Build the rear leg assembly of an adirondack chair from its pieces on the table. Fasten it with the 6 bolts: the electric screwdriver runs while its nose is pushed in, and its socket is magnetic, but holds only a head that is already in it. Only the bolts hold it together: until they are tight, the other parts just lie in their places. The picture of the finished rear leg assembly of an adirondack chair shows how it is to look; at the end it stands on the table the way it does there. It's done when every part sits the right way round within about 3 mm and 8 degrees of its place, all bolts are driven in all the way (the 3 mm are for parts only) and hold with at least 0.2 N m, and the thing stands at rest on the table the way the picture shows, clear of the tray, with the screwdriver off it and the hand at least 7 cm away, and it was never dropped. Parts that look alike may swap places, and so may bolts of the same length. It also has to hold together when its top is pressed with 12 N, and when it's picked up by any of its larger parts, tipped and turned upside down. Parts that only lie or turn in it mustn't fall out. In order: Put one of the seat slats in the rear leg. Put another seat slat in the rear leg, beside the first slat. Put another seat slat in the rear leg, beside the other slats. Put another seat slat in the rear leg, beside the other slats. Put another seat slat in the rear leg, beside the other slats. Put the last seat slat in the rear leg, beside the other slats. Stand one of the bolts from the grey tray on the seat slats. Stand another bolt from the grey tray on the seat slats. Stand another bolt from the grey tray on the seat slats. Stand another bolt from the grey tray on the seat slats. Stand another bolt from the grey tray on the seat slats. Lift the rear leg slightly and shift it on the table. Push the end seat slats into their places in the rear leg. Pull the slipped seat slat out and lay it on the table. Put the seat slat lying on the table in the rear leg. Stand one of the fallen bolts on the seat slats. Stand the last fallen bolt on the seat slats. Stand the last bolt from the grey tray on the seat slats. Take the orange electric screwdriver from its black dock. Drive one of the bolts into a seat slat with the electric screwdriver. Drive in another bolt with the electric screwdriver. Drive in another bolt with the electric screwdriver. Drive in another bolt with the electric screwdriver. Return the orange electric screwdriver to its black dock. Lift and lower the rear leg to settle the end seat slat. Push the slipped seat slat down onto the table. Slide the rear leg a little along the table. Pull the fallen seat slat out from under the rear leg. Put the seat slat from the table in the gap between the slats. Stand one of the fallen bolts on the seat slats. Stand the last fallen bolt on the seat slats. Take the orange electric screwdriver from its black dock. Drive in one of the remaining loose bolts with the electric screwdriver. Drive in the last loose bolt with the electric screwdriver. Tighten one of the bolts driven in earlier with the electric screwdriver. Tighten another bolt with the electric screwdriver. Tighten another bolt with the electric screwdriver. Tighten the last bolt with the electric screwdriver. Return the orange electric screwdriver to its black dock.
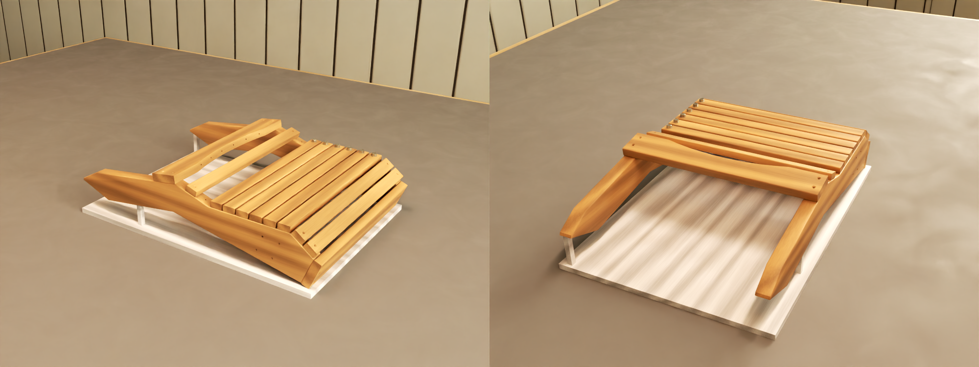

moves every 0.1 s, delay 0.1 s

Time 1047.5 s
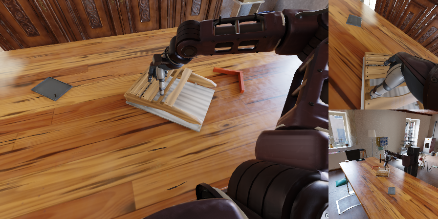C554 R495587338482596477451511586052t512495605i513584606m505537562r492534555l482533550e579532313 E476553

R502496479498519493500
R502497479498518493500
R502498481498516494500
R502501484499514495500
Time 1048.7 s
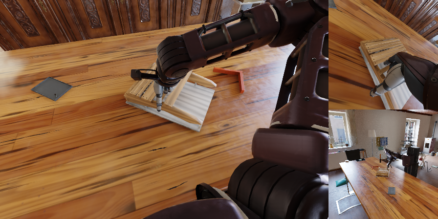C554 R497589325488597480490519598052t512495605i513584606m505537562r492534555l482533550e570525316 E476553

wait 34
R500502500
R499504500
R499508500
R499509500500500501500
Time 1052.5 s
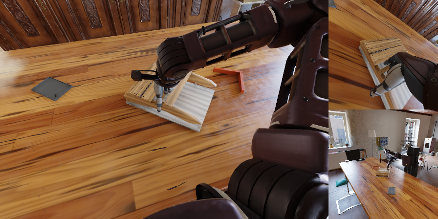C554 R497590325488597480490519598052t512495605i513584606m505537562r492534555l482533550e570526316 E476553

R499509500
R499507500
R499505499
R499504499
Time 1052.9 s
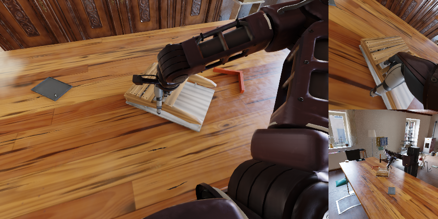C554 R497593325487597480490519598052t512495605i513584606m505537562r492534555l482533550e570528317 E476553

R499502499
R498501500
R497500500
hold
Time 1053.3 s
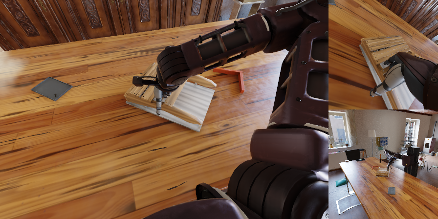C554 R496594326487597480490519598052t512495605i513584606m505537562r492534555l482533550e570528317 E476553

R498499500
hold
hold
hold
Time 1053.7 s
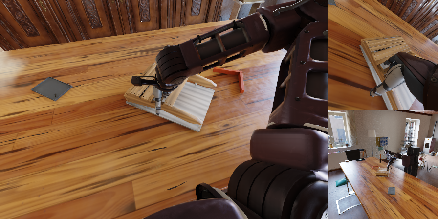C554 R496594326487597480490519598052t512495605i513583606m505537562r492534555l482533550e569528318 E476553

R499500499
hold
hold
hold
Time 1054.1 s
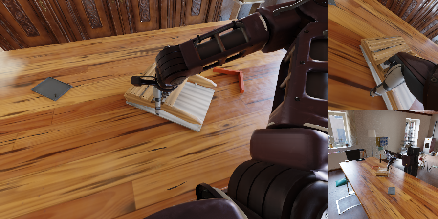C554 R496594326487597480490519598052t512495605i513583606m505537562r492534555l482533550e569528318 E476553

hold
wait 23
R499499500
hold
hold
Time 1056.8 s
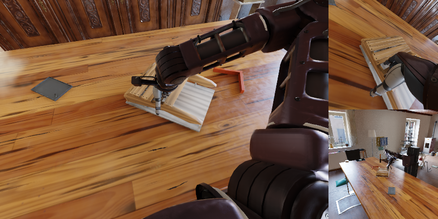C554 R496594326487597480490519598052t512495605i513583606m505537562r492534555l482533550e569528318 E476553

hold
Ri500501499
hold
Ri500501499
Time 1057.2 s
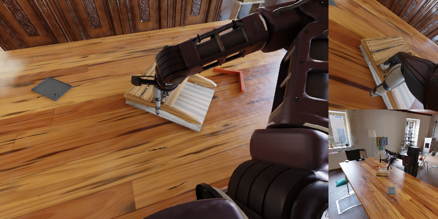C554 R496594326487597480490519598052t512495605i513583606m505537562r492534555l482533550e569528318 E476553

Ri500502499
hold
hold
hold
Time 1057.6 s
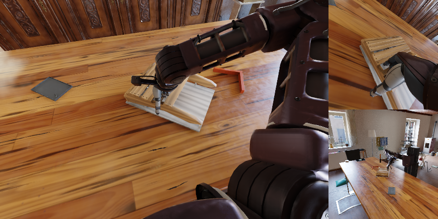C554 R496594326487597480490519598051t512495605i513580606m505537562r492534555l482533550e569528318 E476553

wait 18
R498499499
hold
hold
hold
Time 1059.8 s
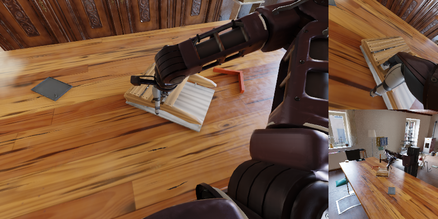C554 R495594326487597480490519598051t512495605i513580606m505537562r492534555l482533550e568528318 E476553

hold
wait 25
R499500500
hold
hold
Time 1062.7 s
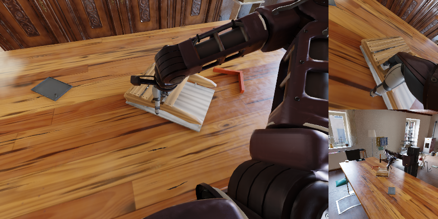C554 R495594326487597480490519598051t512495605i513580606m505537562r492534555l482533550e568528318 E476553

R499499499
hold
hold
hold
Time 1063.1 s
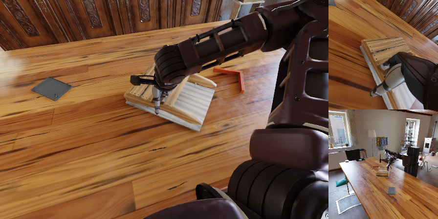C554 R495594326487597480490519598051t512495605i513580606m505537562r492534555l482533550e568528318 E476553

hold
hold
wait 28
R498500500
hold
